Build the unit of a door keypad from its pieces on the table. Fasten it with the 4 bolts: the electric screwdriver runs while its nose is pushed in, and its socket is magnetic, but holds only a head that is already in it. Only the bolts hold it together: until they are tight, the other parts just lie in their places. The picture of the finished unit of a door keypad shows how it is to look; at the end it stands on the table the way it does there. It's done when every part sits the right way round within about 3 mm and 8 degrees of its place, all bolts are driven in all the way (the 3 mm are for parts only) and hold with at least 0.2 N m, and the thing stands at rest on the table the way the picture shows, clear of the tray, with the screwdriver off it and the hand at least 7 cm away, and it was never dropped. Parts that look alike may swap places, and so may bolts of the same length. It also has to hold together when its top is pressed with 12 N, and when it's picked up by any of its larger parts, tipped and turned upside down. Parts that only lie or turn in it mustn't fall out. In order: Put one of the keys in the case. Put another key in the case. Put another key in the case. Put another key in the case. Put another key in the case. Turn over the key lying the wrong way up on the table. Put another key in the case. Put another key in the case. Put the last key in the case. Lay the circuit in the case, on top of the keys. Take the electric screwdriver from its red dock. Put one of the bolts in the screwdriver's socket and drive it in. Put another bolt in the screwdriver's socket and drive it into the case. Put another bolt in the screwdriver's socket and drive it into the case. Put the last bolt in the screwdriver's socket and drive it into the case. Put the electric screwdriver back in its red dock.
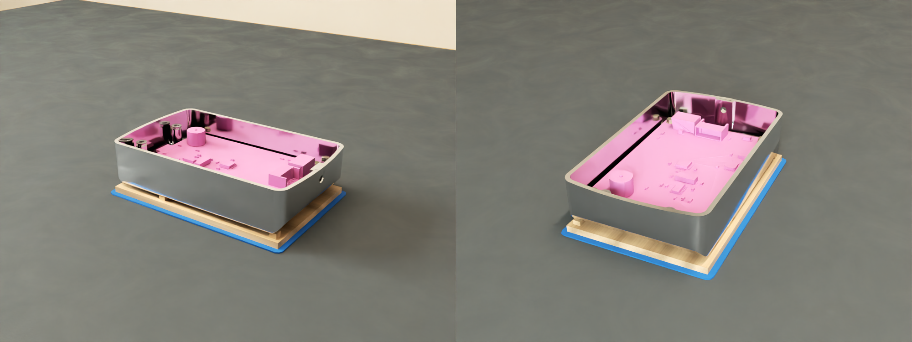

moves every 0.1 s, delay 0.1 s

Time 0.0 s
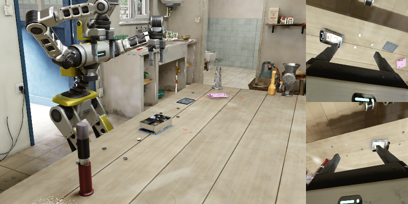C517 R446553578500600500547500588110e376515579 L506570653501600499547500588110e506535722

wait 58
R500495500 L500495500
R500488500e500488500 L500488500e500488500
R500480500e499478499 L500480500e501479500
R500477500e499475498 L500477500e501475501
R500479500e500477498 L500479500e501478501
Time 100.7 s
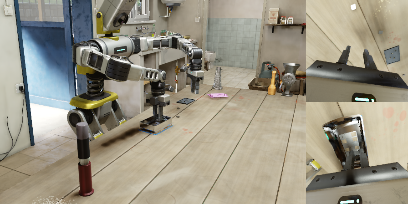C517 R506630596500600499581499441016e466557539 L560612658501600499470501595040e538547727

R500512499496500498500e505501505
R500516499495500499500
R501514499496500499500
R500512499
R500509500
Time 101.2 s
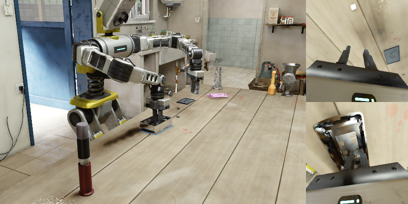C517 R507636595502600493581494441016e468558541 L560612659501600499470501595040e538546727

R500507500
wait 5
R500503500
hold
R500504500
hold
hold
hold
hold
R499503500
R499502501
R499502502
R499502503
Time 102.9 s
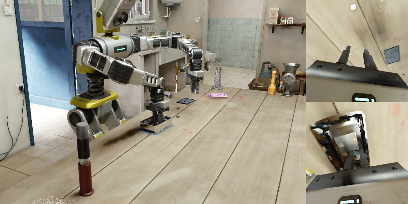C517 R507638595503600493581493441016e468560541 L560612659501600499470501595040e538546727

R499502504
R499503504
R499503503502500500500
R499503501504500498500
R499503500504500498500
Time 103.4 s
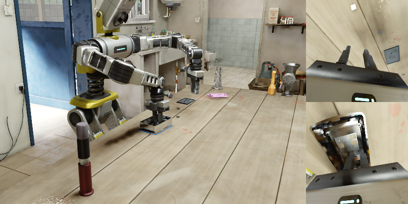C517 R507638596503600493581493441016e468560542 L560611658501600499470501595040e538546727

hold
hold
hold
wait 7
R499503500500500500515 L498507497500500500503
R499503500500500500504 L494519493
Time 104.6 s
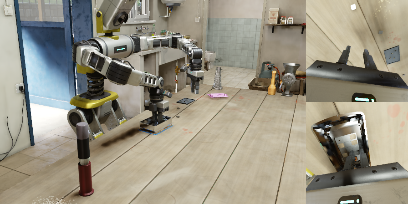C517 R507638596505600496580494441016e466560540 L560611659501600499470501595040e538546727

L490528490500500500492
L488531488
R501495499 L488533488
R501481499 L489534488500500500497
R498469494500503500500 L490531489500500500495
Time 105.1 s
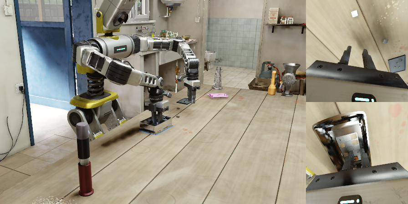C517 R506637596505600496581494441020e466560540 L554626653501600499470501595035e541552722

R493464485501508500506 L491526490
R488467474501514500500 L494518493
R485472466500518500500 L497508497
R483475462500519501503
R482476460501520501500e459485481 L500500500
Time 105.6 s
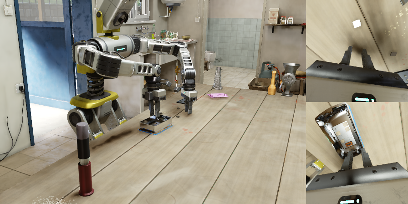C517 R502620585505600496568494427026e455551531 L551638649501600499470501595030e542557716

R482477460501520500503
R482477460500520500500
R482477460500521500504
R483476460500521500500
R483477460500520501503
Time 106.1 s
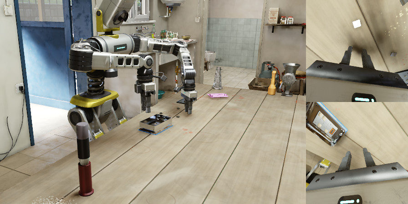C517 R492607563504600496535495406036e431544523 L551638649501600499470501595030e542556716

R483477460500520501500
R483477460501520500503
R483477459501520500500
R483477459500521500504
R484476460500521500500
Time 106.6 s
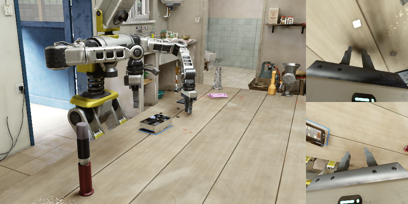C517 R482594541502600497497497400042e411543523 L551638649501600499470501595030e542556716

R483475460500520500503
R482476460500520501500
R482477460500520501503
R483478460500521500500
R483480459500521500504
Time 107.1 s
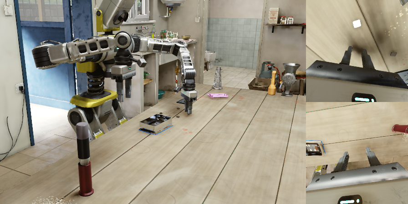C517 R472581519501600497459498409052e401542524 L551638649501600499470501595030e542556716

R482485458500521500500
R481491456500521500503
R481496455500521500500
R481501455500520501503
R481505455500520501500
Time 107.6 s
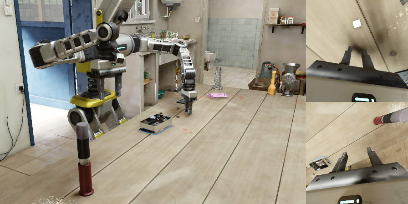C517 R461574496501600498426499433059e399542525 L551638649501600499470501595030e542556716

R482507456500519500503
R482507458500519500500
R483506460499518500503
R485506463499516500500
R488506468499514500500
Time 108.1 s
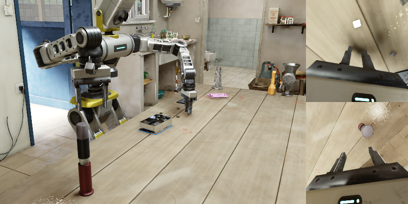C517 R451576473500600500407500464068e404542524 L551638649501600499470501595030e542556716

R490505473499512501500e521492499
R493503481499508501500
R497499491
R500500498499500500504
hold
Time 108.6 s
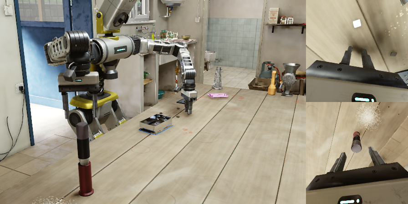C517 R446578461500600500402500482068e413539523 L551638649501600499470501595030e542558717

hold
hold
hold
hold
R500500500500500500503
hold
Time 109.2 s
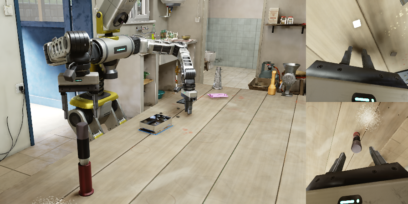C517 R446579461500600499402499481075e413539523 L551638649501600499470501595030e542558717

R500500500500500500494
hold
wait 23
L499500500
L494500497500495500500
L487500492500487500500e502499493
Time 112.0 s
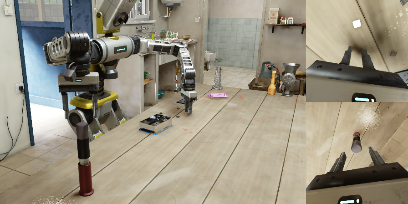C517 R446579461500600499402499481069e413539523 L550638649501600499470501595030e542558717

L480500487500480500500
L476501484500475500500
L476502485500475500500
L479501487500477500500
L485504491500484500500
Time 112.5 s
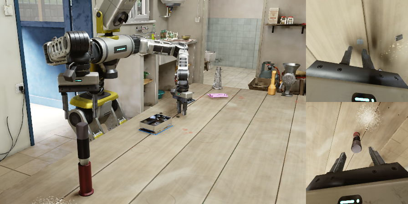C517 R446579461500600499402499481069e413539523 L540638642501600499438501578030e543559711

L491509495500493500500
L496511498
L499509499
L500506500
hold
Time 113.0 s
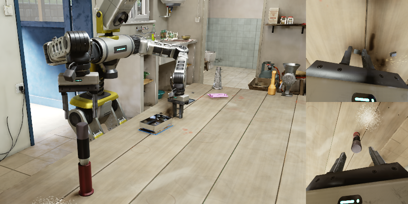C517 R446578461500600499402499481069e413539523 L535641639501600499427501568030e544562707

hold
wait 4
L500502500
R501500500 L500498501499501500500
L500497501499502500500
L501497500
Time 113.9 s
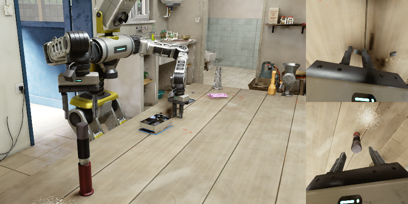C517 R446579461500600499402499481069e413539523 L535641640500600499427501569030e543562708

hold
hold
hold
L500500500500500500477
hold
hold
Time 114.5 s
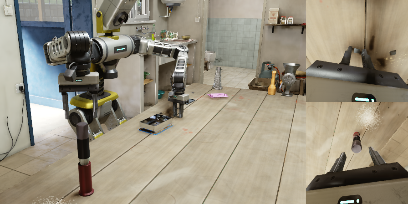C517 R446578461500600499402499481069e413539523 L535641640500600499428501570019e543562708

hold
hold
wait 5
L497493497500499500500
L493481492
L486473485500498500500
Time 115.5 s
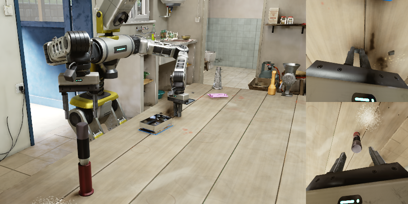C517 R446579461500600499402499481069e413539523 L534638639500600499427501569017e544561708

L479471479501496500500e505487477
L473477472501496500500
L469487467500497500500
L467495465500497500500
L466498465500496500500
